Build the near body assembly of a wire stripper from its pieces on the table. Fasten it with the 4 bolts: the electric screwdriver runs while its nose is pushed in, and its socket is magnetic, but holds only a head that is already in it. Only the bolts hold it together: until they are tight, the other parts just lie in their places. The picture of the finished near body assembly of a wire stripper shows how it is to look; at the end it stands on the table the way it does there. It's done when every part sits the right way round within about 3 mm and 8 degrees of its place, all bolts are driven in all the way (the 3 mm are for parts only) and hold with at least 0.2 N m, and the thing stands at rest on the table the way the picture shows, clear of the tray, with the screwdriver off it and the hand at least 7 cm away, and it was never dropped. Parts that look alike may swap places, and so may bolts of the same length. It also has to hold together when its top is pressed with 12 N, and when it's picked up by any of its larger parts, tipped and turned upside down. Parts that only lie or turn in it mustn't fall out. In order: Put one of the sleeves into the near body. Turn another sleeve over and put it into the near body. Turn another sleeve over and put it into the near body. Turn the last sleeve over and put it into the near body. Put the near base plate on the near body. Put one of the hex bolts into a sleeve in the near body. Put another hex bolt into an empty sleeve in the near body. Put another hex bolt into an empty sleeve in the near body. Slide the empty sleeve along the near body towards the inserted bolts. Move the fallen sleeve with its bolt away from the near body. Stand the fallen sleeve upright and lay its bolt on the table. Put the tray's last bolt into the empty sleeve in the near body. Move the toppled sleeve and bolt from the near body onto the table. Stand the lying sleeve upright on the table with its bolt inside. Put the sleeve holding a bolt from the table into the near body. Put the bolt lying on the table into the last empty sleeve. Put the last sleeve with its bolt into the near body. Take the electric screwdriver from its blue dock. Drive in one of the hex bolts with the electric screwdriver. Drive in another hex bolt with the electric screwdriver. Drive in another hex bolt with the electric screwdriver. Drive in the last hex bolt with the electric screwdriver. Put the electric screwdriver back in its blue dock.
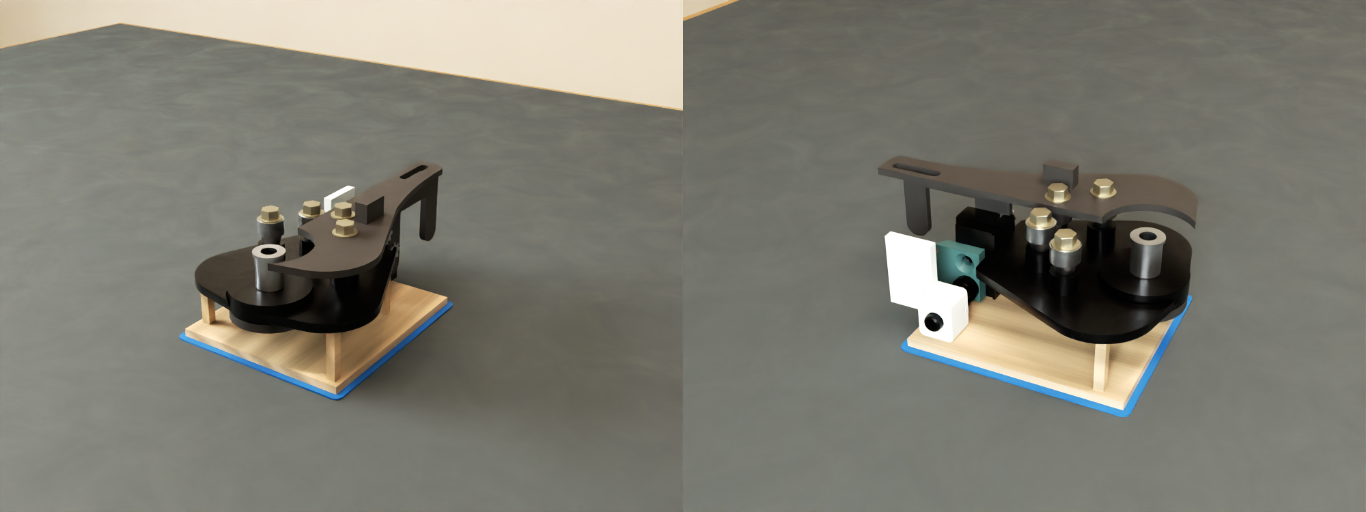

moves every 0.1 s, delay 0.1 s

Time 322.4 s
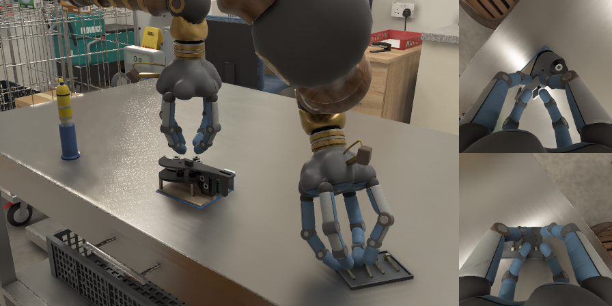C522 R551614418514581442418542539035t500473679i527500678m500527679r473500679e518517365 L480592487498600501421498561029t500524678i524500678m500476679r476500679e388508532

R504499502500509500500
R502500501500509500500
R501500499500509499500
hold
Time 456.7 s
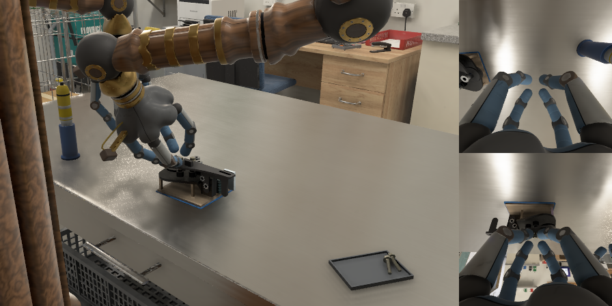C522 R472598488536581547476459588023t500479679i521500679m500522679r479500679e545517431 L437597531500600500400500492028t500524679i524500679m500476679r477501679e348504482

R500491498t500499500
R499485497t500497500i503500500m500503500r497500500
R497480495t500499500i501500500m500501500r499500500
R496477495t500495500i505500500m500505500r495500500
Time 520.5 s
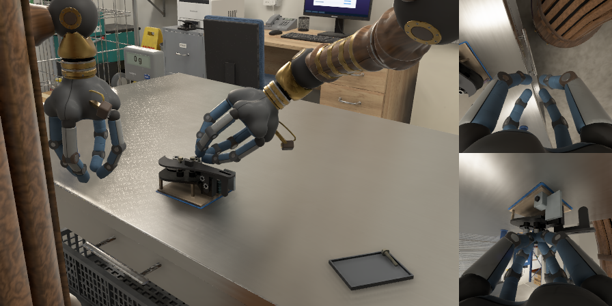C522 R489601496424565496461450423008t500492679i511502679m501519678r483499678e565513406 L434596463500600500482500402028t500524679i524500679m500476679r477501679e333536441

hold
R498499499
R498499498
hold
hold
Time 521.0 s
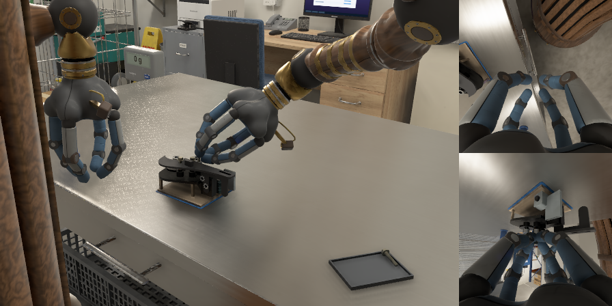C522 R488601496424565496461450423008t500492679i511502679m501519678r483499678e565513406 L434596463500600500482500402028t500524679i524500679m500476679r477501679e333536441

hold
hold
hold
hold
R499501499
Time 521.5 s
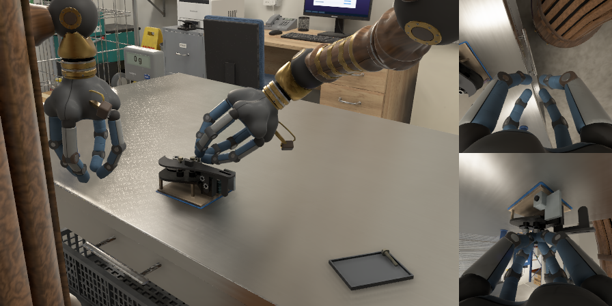C522 R488601496424565496461450423008t500492679i511502679m501519678r483499678e565513406 L434596463500600500482500402028t500524679i524500679m500476679r477501679e333536441

R499502500
R499502500
hold
R499500499
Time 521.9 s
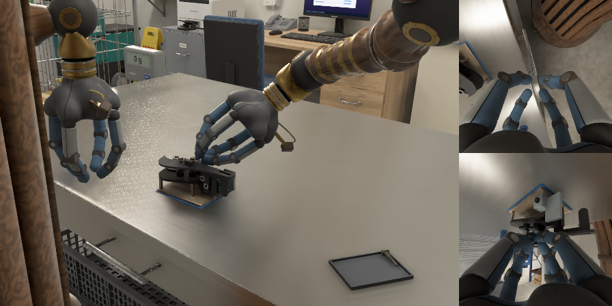C522 R488601496424565496461450423008t500492679i511502679m501519678r483499678e564514406 L434596463500600500482500402028t500524679i524500679m500476679r477501679e333536441

hold
hold
hold
R499500499t500502499i496498498r502501499
R499501499t500496500i501498499m499500500r500501500
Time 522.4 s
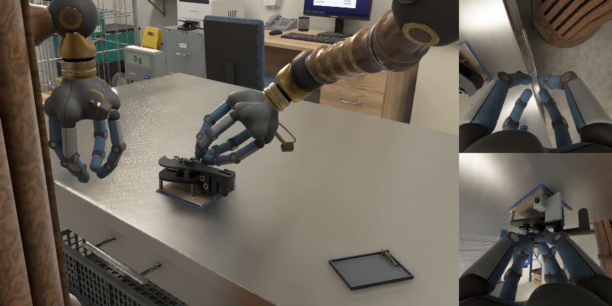C522 R489601496424565496461450423008t500492679i511502679m501519678r483499678e564514406 L434596463500600500482500402028t500524679i524500679m500476679r477501679e333536441

Rt500490500i508498499m499502500r496501500
R499501499t500489500i510498500r496501501
R499500499t500491500m500502500r496501500
Rt500495500
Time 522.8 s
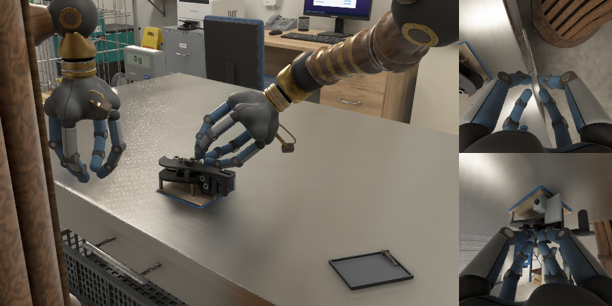C522 R489602496424565496461450423021t500481679i520500679m500521678r479500679e564514406 L434596463500600500482500402028t500524679i524500679m500476679r477501679e333536441

R499496499
R499491499e504494502
R501485499t500497500i503500499m500502500r498500500
R504481499
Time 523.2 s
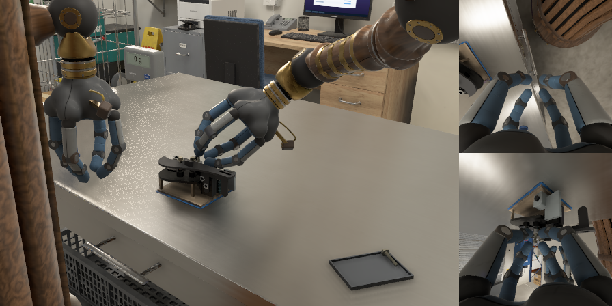C522 R489599496424565496461450423025t500478679i522500679m500522679r477500678e566512406 L434596463500600500482500402028t500524679i524500679m500476679r477501679e333536441

R504478499t500495500i505500500m500505500r496500500
R505478499r496500500
R503483499e507491501
R501491500
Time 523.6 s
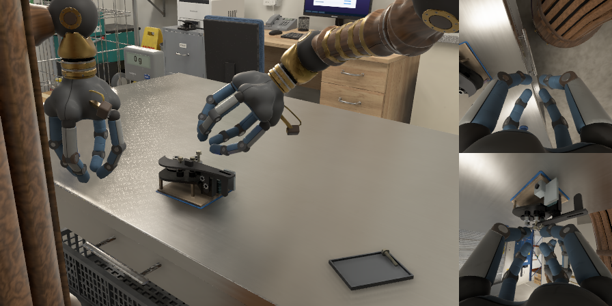C522 R491590496424565497461450423034t500473679i527500679m500527679r473500678e570508404 L434596463500600500482500402028t500524679i524500679m500476679r477501679e333536441

hold
hold
hold
hold
hold
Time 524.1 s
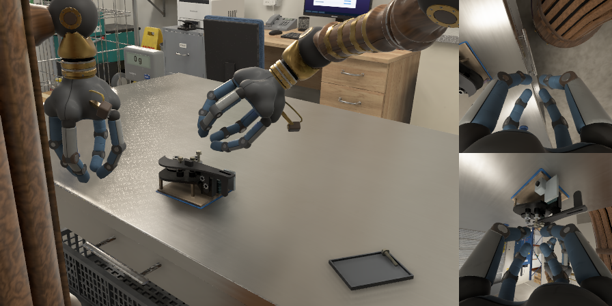C522 R491590496424565496461450423035t500473679i527500679m500527679r473500678e570508404 L434596463500600500482500402028t500524679i524500679m500476679r477501679e333536441

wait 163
R499491498
R500481498
R500476499
R498477500e507490502
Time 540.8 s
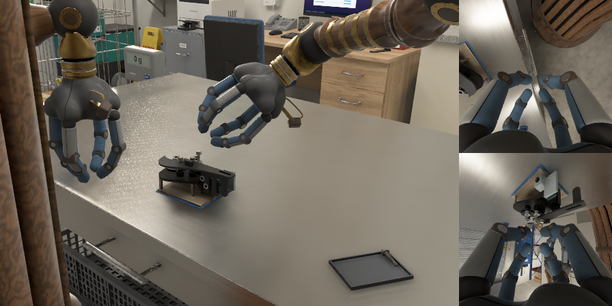C522 R492585496424565497461450423035t500473679i527500679m500527679r473500678e572505403 L434596463500600500482500402028t500524679i524500679m500476679r477501679e333536441

R498484500
hold
hold
hold
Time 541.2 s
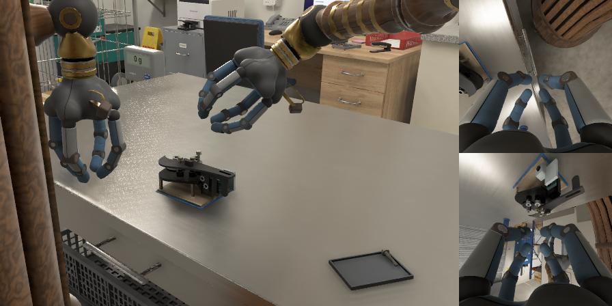C522 R492580496424565496461450423035t500473679i527500679m500527679r473500678e574503403 L434596463500600500482500402028t500524679i524500679m500476679r477501679e333536441

hold
Rt500497501i505500502m500503501r495500502
Rt500479506i525500507m500521506r472500508
Rt500456508i570500504m500550508r427500504
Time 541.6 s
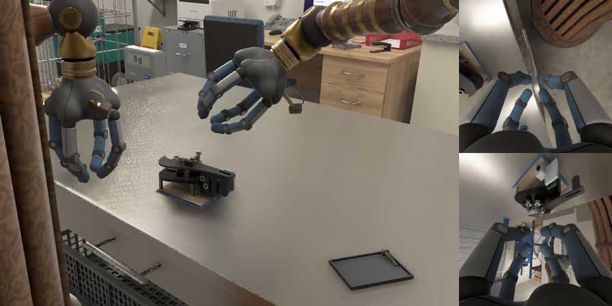C522 R492580496424565496461450423045t500467681i533500682m500532680r466500681e574503403 L434596463500600500482500402028t500524679i524500679m500476679r477501679e333536441

Rt500438503i593500490m500561503r405500488
Rt500444496i586500477m500562494r412500474
Rt500461493m500541492
Rt500479494
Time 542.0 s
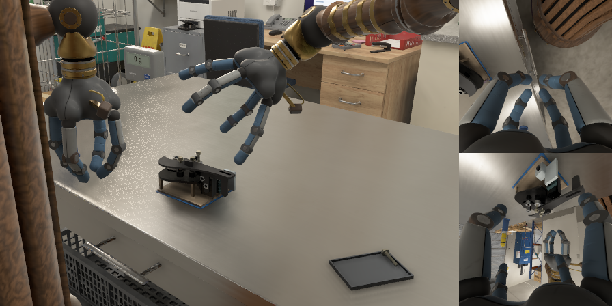C522 R492580496424565496461450423183t500399682i631500669m500602682r363500665e574503403 L434596463500600500482500402028t500524679i524500679m500476679r477501679e333536441

Rt500489497i514500490r491500492
Ri510500492r495500496
Rt500501500m500500499r495500495
R498500499499504498500t500508500m500495500
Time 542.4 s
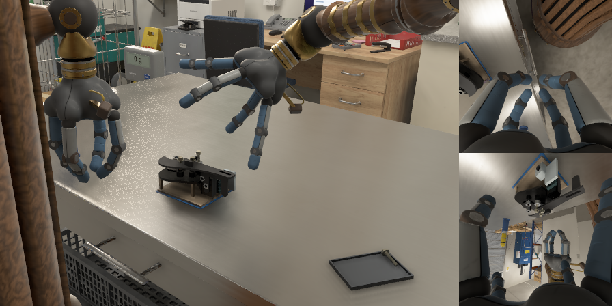C522 R492580496424565496461450423195t500389679i645500658m500610679r356500660e574503403 L434596463500600500482500402028t500524679i524500679m500476679r477501679e333536441

R496501498496510494500
R496502497494513491500t500510500m500491500
R496502498494514490500t500510500m500489500
R495502499494514491500m500489500e509483504
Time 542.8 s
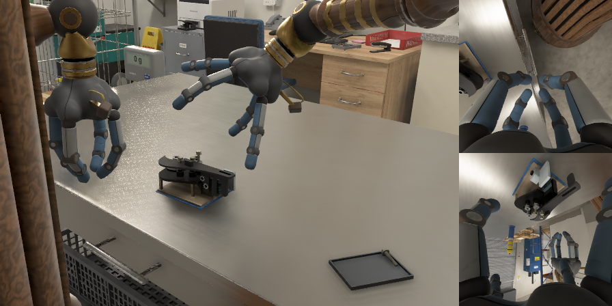C522 R491581496432573504442450435178t500402679i646500657m500599679r354500657e577499401 L434596463500600500482500402028t500524679i524500679m500476679r477501679e333536441

R495502498494514491500t500506499m500489499
R495501499494514491500t500505500m500489500
R495501499494514491500t500505500m500489500
R495502498494514491500t500507500m500488500
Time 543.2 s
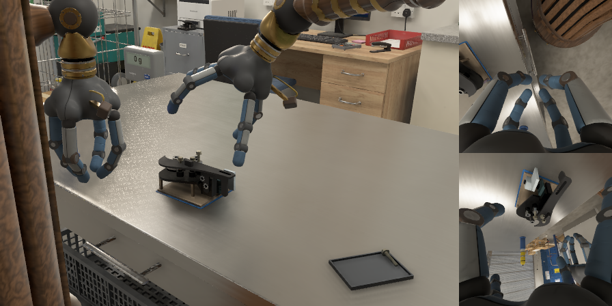C522 R489583496444582510424454455157t500409679i646500657m500586679r354500657e580492404 L434596463500600500482500402028t500524679i524500679m500476679r477501679e333536441

R494502499494514491500t500508500m500489500
R494501499494514490500t500508500m500488500
R494502499494514490500t500508500m500488500
R494502500494514491500t500508500m500488500e494495520
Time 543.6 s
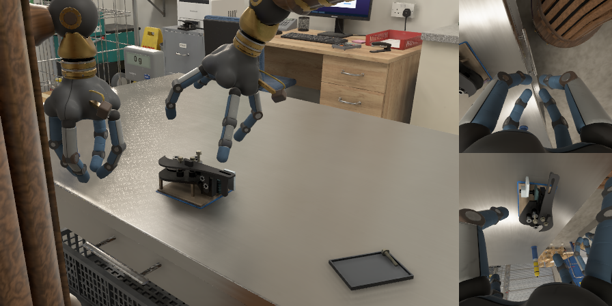C522 R488584496459590513410463477133t500419679i646500657m500572679r354500657e580489411 L434596463500600500482500402028t500524679i524500679m500476679r477501679e333536441

R495502500494514491500t500508500m500488500
R495502500494514491500t500508500m500488500
R495502500494514491500t500508500m500488500
R495502500494514490500t500511500m500488500
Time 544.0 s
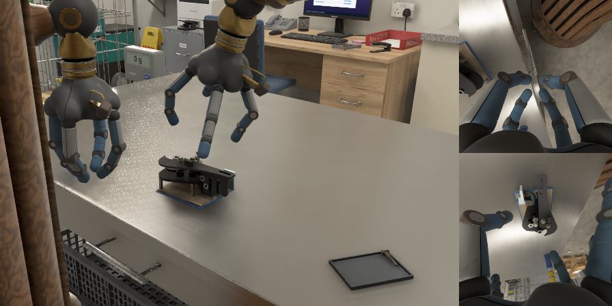C522 R487586496474596511403474500109t500429679i646500657m500558679r354500657e576489418 L434596463500600500482500402028t500524679i524500679m500476679r477501679e333536441

R495503499493514490500t500512500m500488500
R494503499493514491500t500512500m500488500
R495503500494514491500t500512500m500487500
R496503499494514490500t500512500m500487500
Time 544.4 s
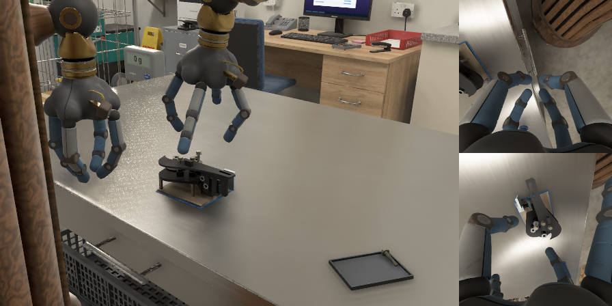C522 R486587496490599506404489524080t500444679i646500657m500543679r354500657e570491428 L434596463500600500482500402028t500524679i524500679m500476679r477501679e333536441

R496503499494513490500t500513500m500487500
R496506499495509493500t500513500m500487500
R496511499498504497500t500513500m500488500
R498510499t500513500m500493500
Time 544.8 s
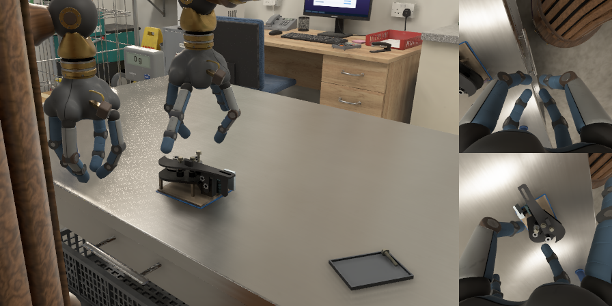C522 R485591496500600500407500538049t500460679i646500657m500528680r354500657e564493434 L434596463500600500482500402028t500524679i524500679m500476679r477501679e333536441

Rt500513500m500495499
Rt500510500
R499499499t500506497i497500503m500489495r502500502
Rt500512493i493500506m500479489r505500504
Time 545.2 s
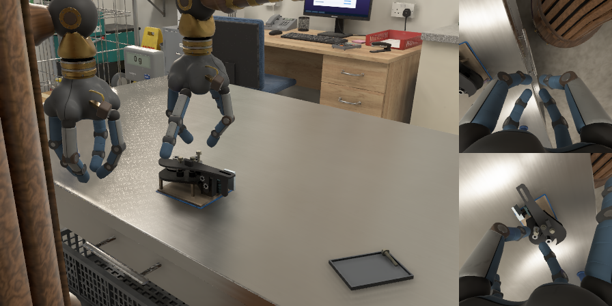C522 R485592496500600500407500537029t500474679i646500657m500522678r355500658e563494434 L434596463500600500482500402028t500524679i524500679m500476679r477501679e333536440

Rt500513492i493500506m500478487r508500506
Ri492500506m500485491r508500506
Rt500503498i492500506m500495497r508500506
Rt500498501i492500506m500502502r508500505
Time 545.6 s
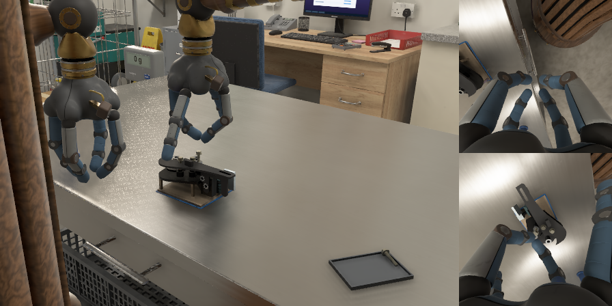C522 R485592496500600500407500537000t500485671i637500665m500502667r363500664e563494434 L434596463500600500482500402028t500524679i524500679m500476679r477501679e333536440

Rt500496502i492500505m500505503r508500505
Rt500492507i512500491m500521511r488500491
Rt500493506
hold
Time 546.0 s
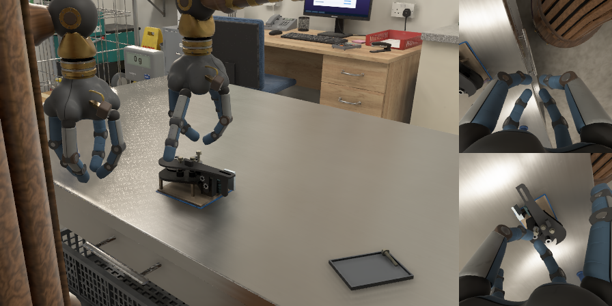C522 R485592496500600500407500537020t500478678i642500661m500518676r358500661e563494434 L434596463500600500482500402028t500524679i524500679m500476679r477501679e333536440

hold
Rr499500499
Ri502500498
hold
